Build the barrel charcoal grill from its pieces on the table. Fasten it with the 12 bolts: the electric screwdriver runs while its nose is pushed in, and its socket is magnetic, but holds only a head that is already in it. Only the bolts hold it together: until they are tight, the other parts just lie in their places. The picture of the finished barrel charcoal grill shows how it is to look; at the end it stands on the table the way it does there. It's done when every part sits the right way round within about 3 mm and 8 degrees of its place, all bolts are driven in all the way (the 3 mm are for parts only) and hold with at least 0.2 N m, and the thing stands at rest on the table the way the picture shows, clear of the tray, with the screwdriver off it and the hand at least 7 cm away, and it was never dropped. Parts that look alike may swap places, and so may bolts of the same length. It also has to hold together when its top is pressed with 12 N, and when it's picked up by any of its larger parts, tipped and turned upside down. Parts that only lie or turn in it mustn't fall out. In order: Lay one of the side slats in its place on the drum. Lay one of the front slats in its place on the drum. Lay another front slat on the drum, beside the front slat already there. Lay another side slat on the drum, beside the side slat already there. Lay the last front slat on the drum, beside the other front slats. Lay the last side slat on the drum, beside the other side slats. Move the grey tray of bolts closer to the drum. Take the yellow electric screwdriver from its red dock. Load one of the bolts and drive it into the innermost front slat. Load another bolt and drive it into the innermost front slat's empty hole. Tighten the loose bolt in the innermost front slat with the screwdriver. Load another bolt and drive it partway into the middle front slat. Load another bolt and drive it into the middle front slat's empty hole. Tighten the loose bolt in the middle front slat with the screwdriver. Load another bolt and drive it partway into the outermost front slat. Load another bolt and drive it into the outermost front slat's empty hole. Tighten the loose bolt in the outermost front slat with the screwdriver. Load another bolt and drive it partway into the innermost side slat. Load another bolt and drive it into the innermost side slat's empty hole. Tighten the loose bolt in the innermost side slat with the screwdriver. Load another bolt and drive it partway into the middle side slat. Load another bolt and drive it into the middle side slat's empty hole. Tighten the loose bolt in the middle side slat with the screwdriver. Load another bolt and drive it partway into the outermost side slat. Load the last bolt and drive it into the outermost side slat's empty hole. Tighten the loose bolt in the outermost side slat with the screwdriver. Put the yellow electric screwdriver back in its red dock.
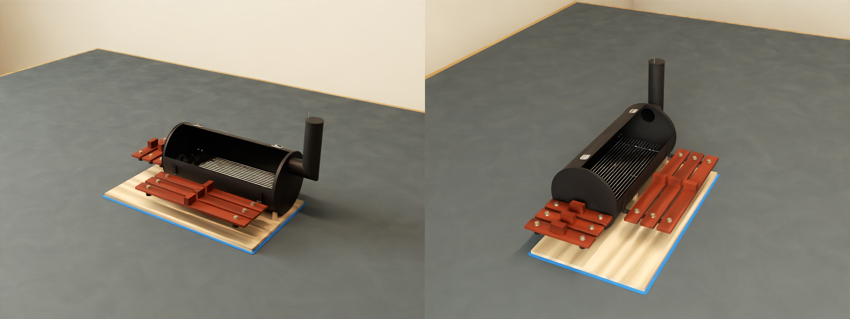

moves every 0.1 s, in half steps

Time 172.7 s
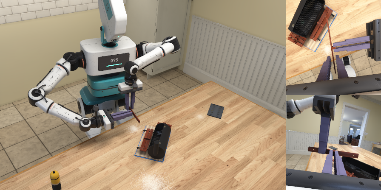C534 R498735549589500545545501411007e371710542 L495735559500600500410500455019e551652606

hold
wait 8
L500492500
L500476500
L509460505
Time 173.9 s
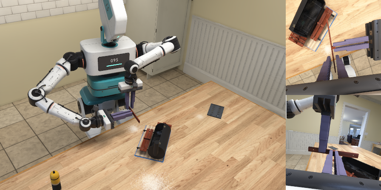C534 R498735549589500545545501411007e371710542 L495734559500600501410500455019e551651607

L530450519
R502502500497500504500 L550452534
R504506500492500515500 L566466543
R506510497489500524500 L574476546
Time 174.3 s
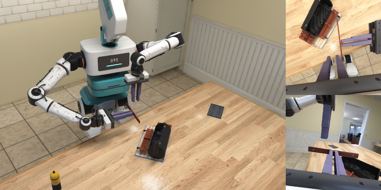C534 R498736549589506545545501411007e371708541 L505723565500600500410500455019e560648617

R507514495485500530500 L580476545
R507516495484500532500 L584474546e551502574
R505516493484500532500 L584474546
R505516493484500534500e528420485 L580474547
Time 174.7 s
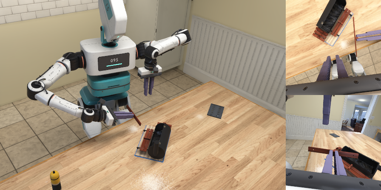C534 R499739548586528544545501411007e373695538 L521718574500600500410500455019e572649633

R505516493484502534500 L580472545e535514574
R505518493482502534500e541412489 L582470545500500498500
R505518491484502534500 L582472545
R507512491484504532500 L580470543
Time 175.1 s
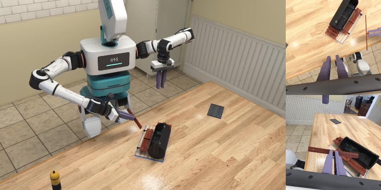C534 R501742546574557537544501410007e382676535 L541711585500600499410499456019e580653650

R505516491484504534500 L575476539
R503514490484504534500 L566476532
R503514490484506534500e576414525 L554482530
R503512490486508534500 L535488522
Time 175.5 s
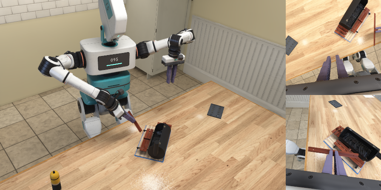C534 R501745544560575527541501409007e397658538 L554707592500600499410500456019e583659661

R503512488486508534500e574442529 L515494510
R504512485486508532500e571462524
R506512485488510532500e569476522 L500500500
R509512487488514532500e567488518
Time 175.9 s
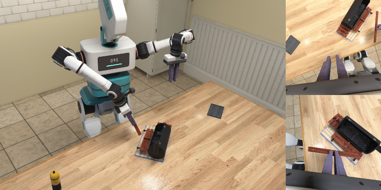C534 R502748540538591514533501406007e413649543 L558705595500600500410500456019e583660663

R509512487490516531500e564498516
R509512487491518529500e564508512
R510512487493522529500e559518509
R513512488493524525500e555526505
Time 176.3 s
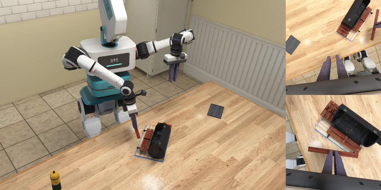C534 R504750538519598505522501402007e427651546 L558705595500600500410500456019e583660663

R513514488495528523500e551532504
R512514486498530518500
R514514486500532514500e541530505
R516516486499534510500
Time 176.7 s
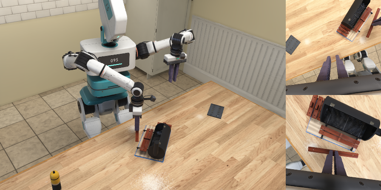C534 R507753535503600500500500400007e438657547 L558705595501600500410500456019e583660663

R517518488500536504500
R515520490500530502500e516526500
R509524493500516500500e507532491
R503524496500506500500
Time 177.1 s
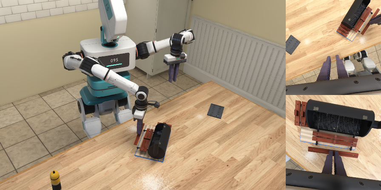C534 R510757533499600500476500403007e442664547 L558706595500600500410500455019e583660663

hold
R500502500
hold
hold
hold
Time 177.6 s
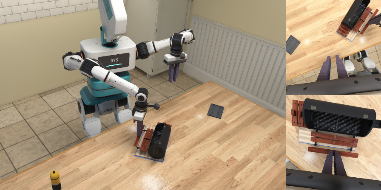C534 R510760532500600500475500403007e442665547 L558705595500600500410500456019e583660663

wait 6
R506504499
R512512499500502500500
R514518500
R512518499
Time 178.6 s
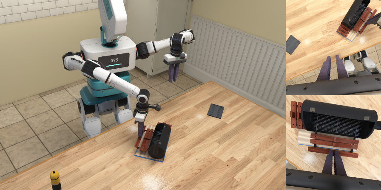C534 R512761532499600500474500403007e445667547 L558705595500600500410500456019e583660663

R506518499
R502518502
R500512500
R500504500
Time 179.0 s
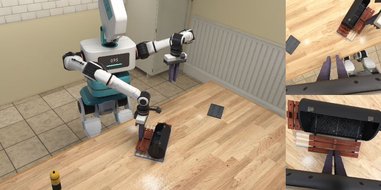C534 R513765532499600500474500403007e446670547 L558705595500600500410500456019e583660663

hold
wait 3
R502502500
R502504500
hold
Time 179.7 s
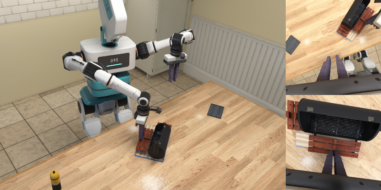C534 R513766532500600500474500403007e446670547 L558705595500600500410500456019e583660663

hold
hold
hold
hold
R500500500500500500514
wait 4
